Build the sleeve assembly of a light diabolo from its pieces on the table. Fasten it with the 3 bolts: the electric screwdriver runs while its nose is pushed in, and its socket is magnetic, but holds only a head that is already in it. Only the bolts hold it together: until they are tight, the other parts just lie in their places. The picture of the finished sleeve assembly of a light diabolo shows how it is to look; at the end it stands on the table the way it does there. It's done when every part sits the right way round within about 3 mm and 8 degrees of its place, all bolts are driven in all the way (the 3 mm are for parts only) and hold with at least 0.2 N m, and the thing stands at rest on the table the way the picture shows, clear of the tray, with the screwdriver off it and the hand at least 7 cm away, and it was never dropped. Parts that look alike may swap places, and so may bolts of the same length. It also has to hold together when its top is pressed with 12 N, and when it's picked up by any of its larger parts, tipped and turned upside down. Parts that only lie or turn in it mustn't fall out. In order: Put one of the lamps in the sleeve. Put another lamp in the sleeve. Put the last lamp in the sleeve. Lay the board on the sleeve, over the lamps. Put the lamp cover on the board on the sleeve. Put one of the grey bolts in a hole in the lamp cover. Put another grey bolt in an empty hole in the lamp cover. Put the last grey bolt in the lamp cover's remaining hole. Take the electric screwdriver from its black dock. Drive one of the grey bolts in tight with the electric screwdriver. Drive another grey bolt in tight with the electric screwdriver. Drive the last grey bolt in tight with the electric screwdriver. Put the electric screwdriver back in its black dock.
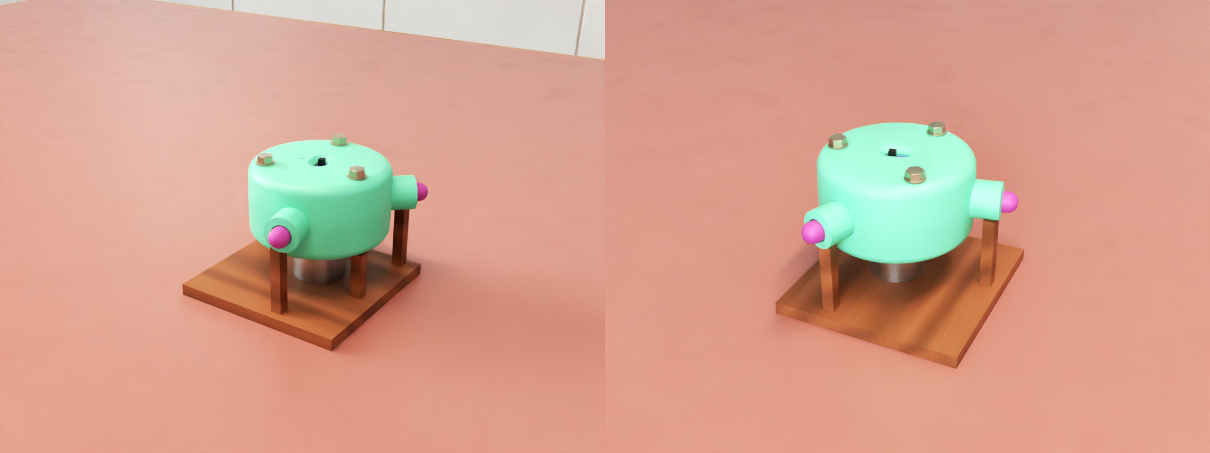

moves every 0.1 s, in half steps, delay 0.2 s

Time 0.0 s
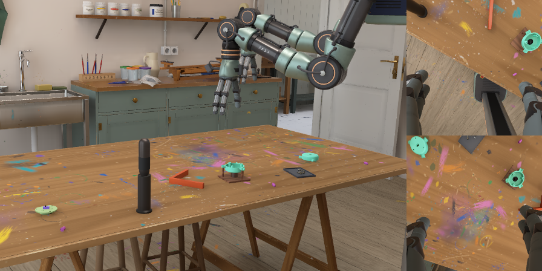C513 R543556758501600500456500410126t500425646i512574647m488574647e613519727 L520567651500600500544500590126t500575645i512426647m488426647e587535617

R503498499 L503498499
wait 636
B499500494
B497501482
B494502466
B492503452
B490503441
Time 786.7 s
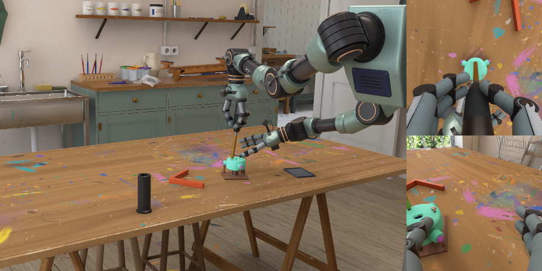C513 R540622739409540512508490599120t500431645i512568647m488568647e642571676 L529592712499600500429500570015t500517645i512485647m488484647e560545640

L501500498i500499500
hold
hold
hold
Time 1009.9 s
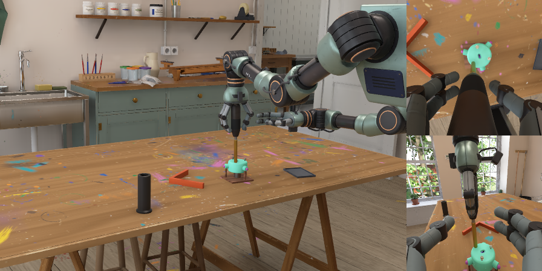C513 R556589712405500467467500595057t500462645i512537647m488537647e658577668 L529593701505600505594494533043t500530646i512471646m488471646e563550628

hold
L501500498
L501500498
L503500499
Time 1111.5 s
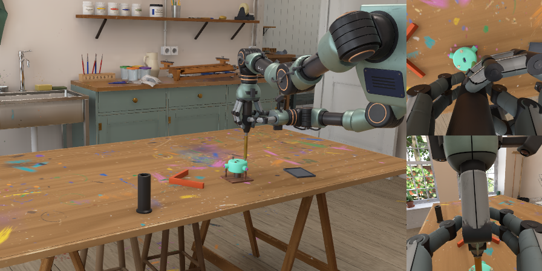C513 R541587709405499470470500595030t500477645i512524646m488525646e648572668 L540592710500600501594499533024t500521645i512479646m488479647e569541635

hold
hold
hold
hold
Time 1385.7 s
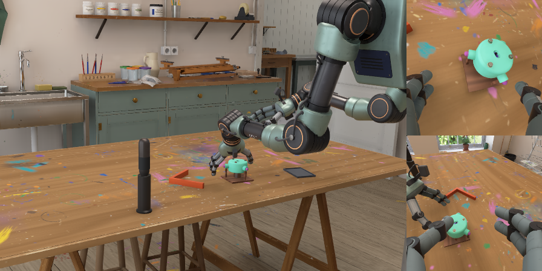C513 R551593725413547487480490598059t500461645i512538647m488537647e651568670 L526625692505576564596478519121t500570646i512432646m488432647e570576590

L502432477
L502442482
L502460488
L502480494
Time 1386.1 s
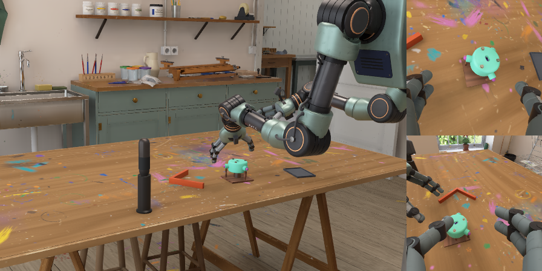C513 R551593725413547487480490598059t500461645i512538647m488537647e651568670 L526612687505576564596478519121t500570646i512432646m488432647e569577585

hold
L501498498
hold
hold
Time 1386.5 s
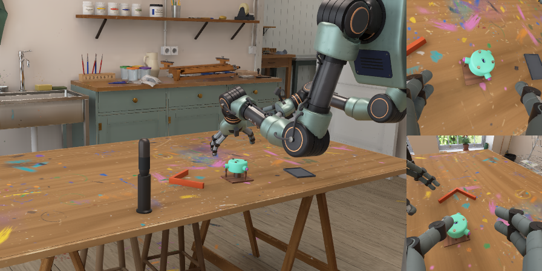C513 R551593725413547487480490598059t500461645i512538647m488537647e650568670 L526606686505576564596478519121t500570646i512432646m488432647e569577584

hold
hold
hold
hold
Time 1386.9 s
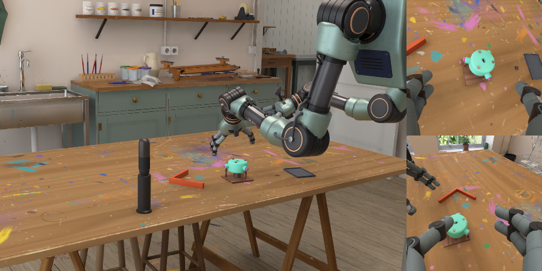C513 R551593725413547487480490598059t500461645i512538647m488537647e651568670 L526606686505576564596478519121t500570646i512432646m488432647e568577584

hold
hold
hold
hold
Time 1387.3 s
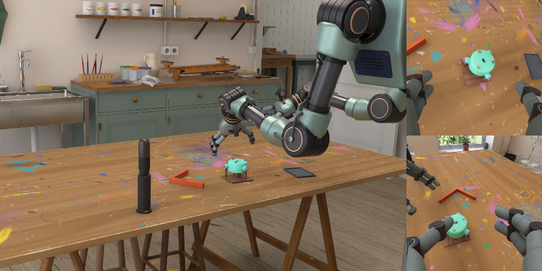C513 R551593725413547487480490598059t500461645i512538647m488537647e651568670 L526607686505576564596478519121t500570646i512432646m488432647e568577584

done
